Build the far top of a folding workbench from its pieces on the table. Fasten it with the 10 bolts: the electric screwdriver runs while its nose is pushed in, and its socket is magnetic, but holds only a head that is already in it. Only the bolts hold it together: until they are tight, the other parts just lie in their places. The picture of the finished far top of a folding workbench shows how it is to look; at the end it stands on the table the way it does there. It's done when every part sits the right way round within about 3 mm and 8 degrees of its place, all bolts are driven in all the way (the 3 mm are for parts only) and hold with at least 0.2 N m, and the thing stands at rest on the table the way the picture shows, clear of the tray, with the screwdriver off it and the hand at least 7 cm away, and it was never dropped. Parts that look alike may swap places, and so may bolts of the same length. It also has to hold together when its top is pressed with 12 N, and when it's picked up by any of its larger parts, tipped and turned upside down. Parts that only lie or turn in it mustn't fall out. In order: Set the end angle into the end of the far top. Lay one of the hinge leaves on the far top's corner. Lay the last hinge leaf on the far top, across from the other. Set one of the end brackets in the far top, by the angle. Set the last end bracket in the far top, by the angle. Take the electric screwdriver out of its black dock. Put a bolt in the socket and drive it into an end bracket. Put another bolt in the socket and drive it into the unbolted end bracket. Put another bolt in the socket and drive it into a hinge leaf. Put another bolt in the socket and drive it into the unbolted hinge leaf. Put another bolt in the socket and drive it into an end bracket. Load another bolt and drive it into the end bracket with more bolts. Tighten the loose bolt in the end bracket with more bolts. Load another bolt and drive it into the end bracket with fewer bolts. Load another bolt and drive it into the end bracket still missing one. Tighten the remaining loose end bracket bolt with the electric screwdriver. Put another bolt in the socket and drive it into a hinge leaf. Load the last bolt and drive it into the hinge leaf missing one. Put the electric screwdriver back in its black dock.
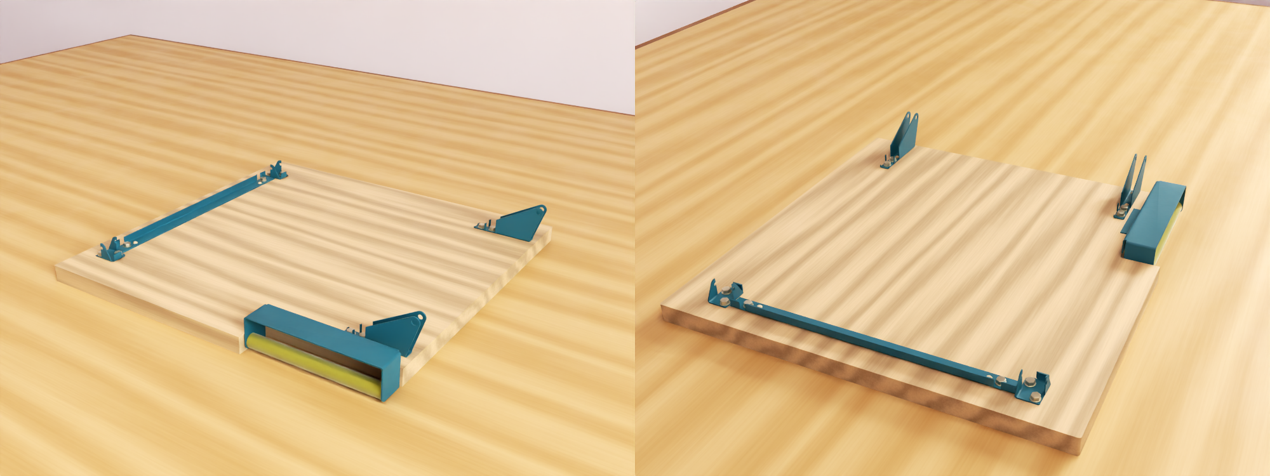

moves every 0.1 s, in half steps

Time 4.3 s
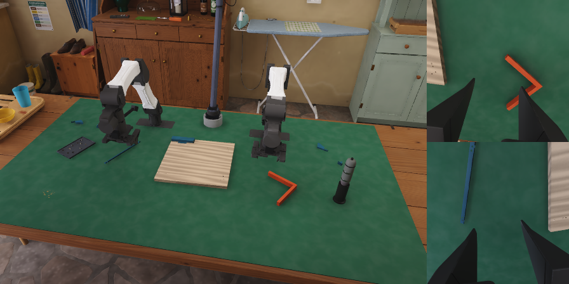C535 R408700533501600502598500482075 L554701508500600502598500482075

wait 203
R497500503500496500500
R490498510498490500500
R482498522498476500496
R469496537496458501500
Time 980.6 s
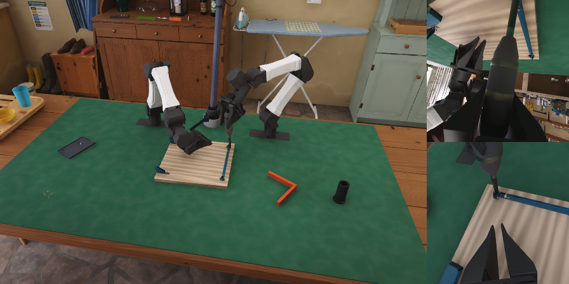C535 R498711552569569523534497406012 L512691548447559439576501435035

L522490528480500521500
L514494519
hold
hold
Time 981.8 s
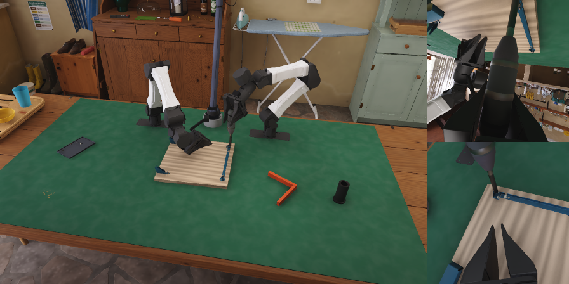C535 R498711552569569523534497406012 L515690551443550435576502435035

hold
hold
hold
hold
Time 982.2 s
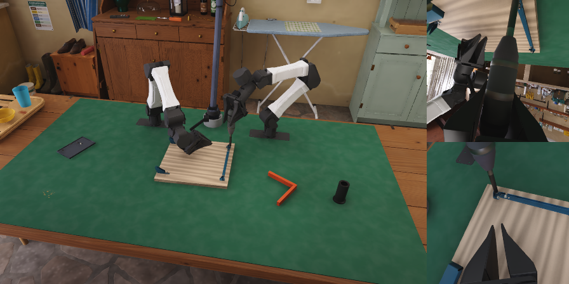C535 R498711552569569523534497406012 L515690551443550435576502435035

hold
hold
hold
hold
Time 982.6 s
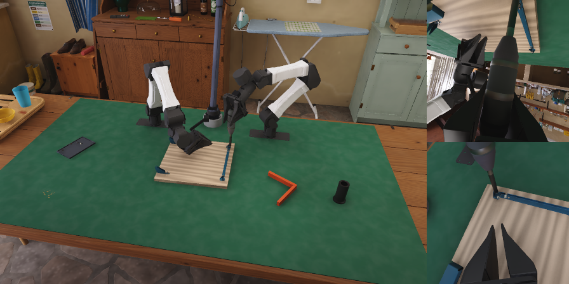C535 R498711552569569523534497406012 L515690551443550435576502435035

hold
hold
hold
hold
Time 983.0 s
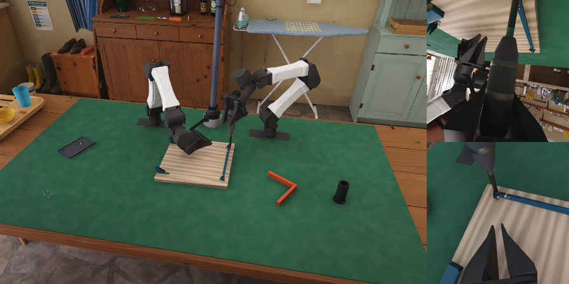C535 R498711552569569523534497406012 L515690551443550435576502435035

hold
hold
hold
hold
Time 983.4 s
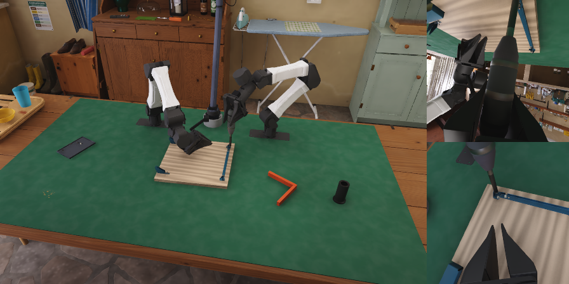C535 R498711552569569523534497406012 L515690551443550435576502435035

hold
hold
hold
hold
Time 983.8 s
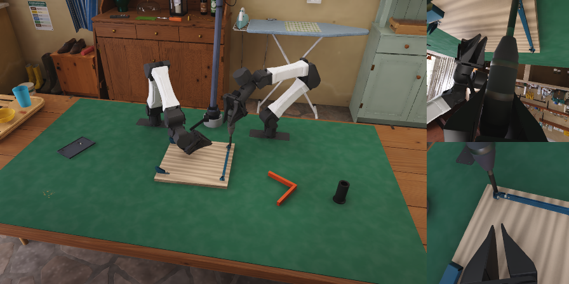C535 R498711552569569523534497406012 L515690551443550435576502435035

hold
hold
hold
hold
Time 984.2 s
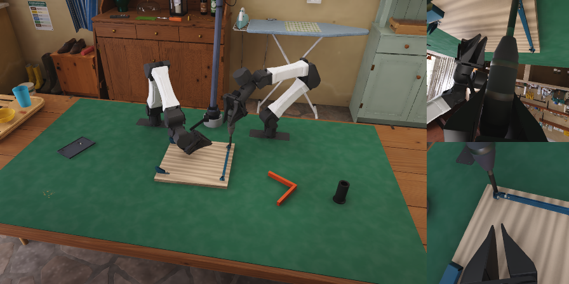C535 R498711552569569523534497406012 L515690551443550435576502435035

hold
hold
hold
hold
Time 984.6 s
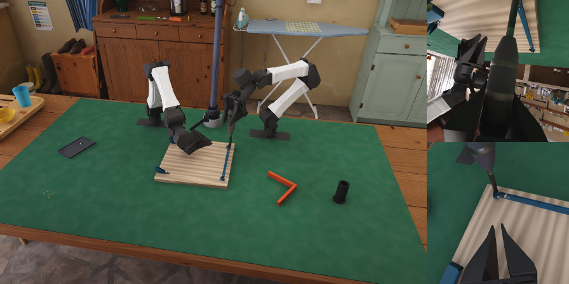C535 R498711552569569523534497406012 L515690551443550435576502435035

hold
R499500504500498500500 L500504502502498500500
R503502514495488505500 L505514503503496493500
R504506528488474513500 L513532505507496484500
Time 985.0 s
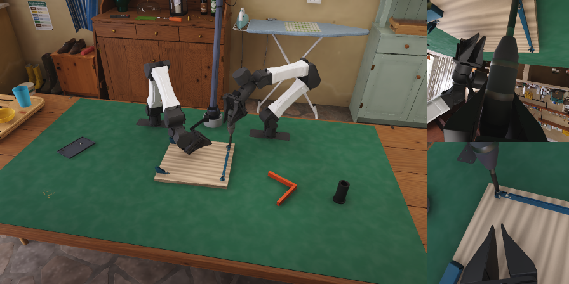C535 R498711554566571524537497407012 L515690551444551434577501436035

R504506546482454522500 L528560514512498473500
R501508561479440527500 L542580524519502465500
R494514565479436527500 L556598533523504456500
R488522558485444524500 L562606540525504454500
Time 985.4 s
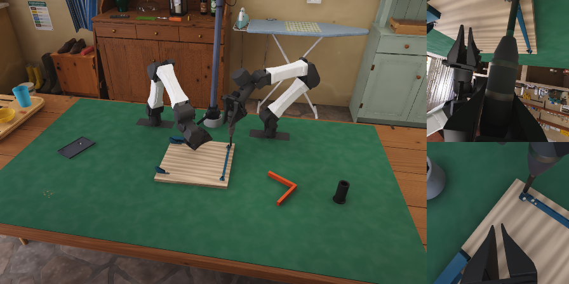C535 R498713564545582534566494425012 L515691550447552433578498437035

R489536541491460516500 L562604540
R491542524496476511500
R496538511 L558608551
R499528504498496502500
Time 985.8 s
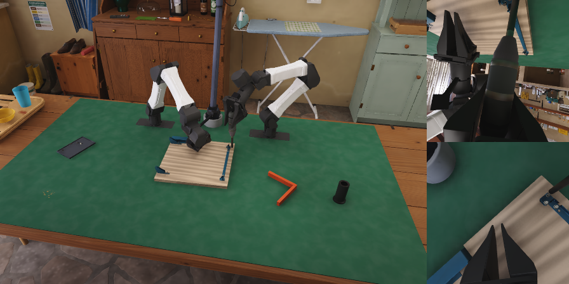C535 R497719568536586537576497435012 L517693550449553432579497438035

R499522504
R497522503
R494524501499498504500 L555594543526508461500
R490528502498496509500
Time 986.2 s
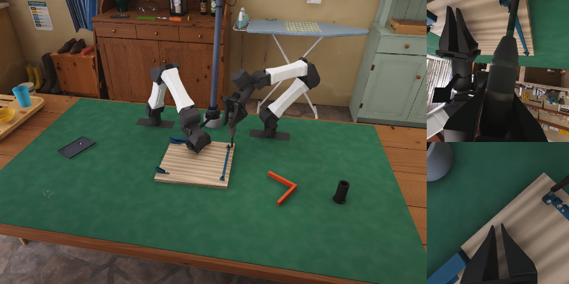C535 R497721568536586537576496435012 L516693550448553433578497438035

R484536500497496513500
R479544496495496515500 L554596541
R479548496494496518500
R480550500
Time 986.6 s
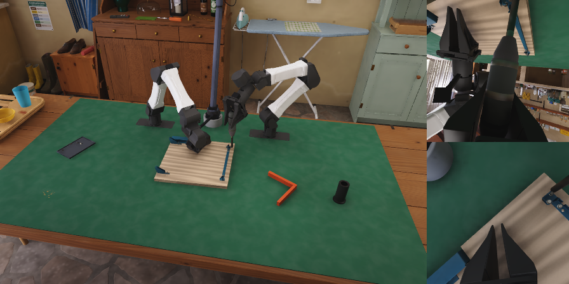C535 R497721567535586537576496435012 L516693550448553433578497437035

hold
R477550497
hold
hold
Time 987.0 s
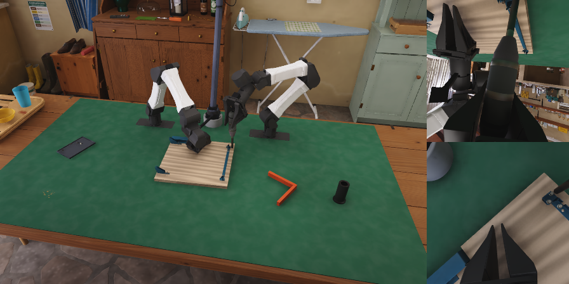C535 R496721567535586536576496435012 L517693549449552432579496438035

hold
hold
hold
hold
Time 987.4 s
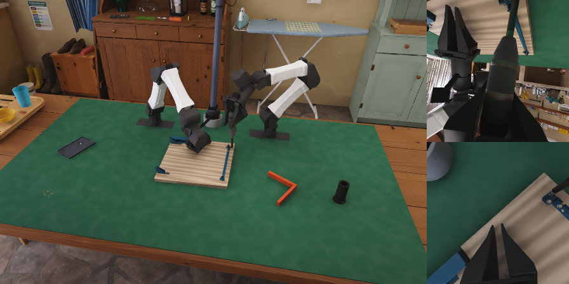C535 R497721567535586536576496435012 L516693550448553432578497438035

hold
hold
hold
hold
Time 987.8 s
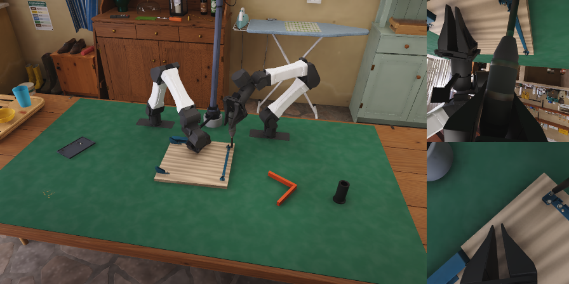C535 R497721567535586536576496435012 L516693550448553432578497438035

hold
hold
hold
hold
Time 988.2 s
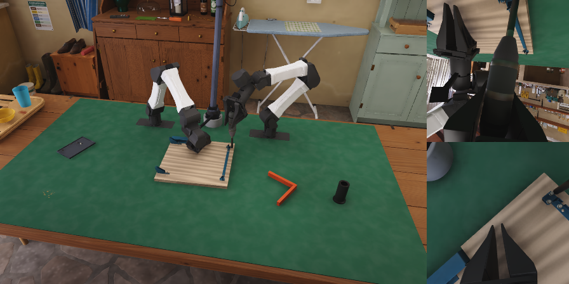C535 R497721567535586536576496435012 L517693549449552432579497438035

hold
hold
hold
hold
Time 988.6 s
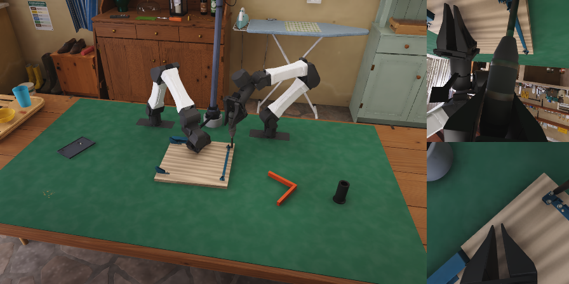C535 R497721567535586536576496435012 L517693549449552432579497438035

hold
hold
hold
hold
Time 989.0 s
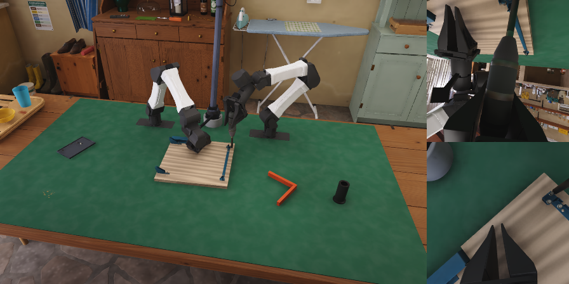C535 R497721567535586536576496435012 L517693550449553432578497438035

hold
hold
hold
hold
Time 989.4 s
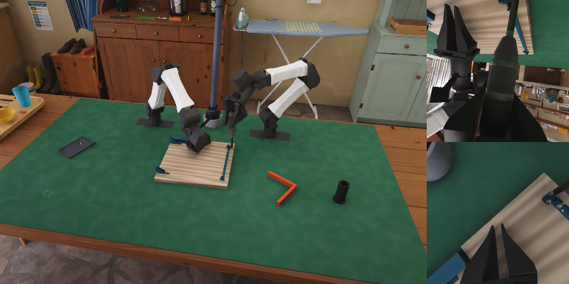C535 R497721567535586536576496435012 L517693549449552432579497438035

hold
hold
hold
hold
